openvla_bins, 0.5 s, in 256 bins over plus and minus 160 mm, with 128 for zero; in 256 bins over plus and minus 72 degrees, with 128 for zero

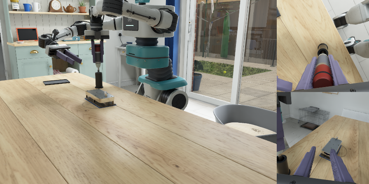R -325 -160 1327, 78 47 -40, -55 22 -81, 40. L -225 -176 1425, 0 97 26, 96 -7 26, 31. Base. Camera 1112, 0 -97 -26

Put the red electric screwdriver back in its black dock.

128 128 128 128 128 128 80 128 156 135 128 128 128 0 128 128 128
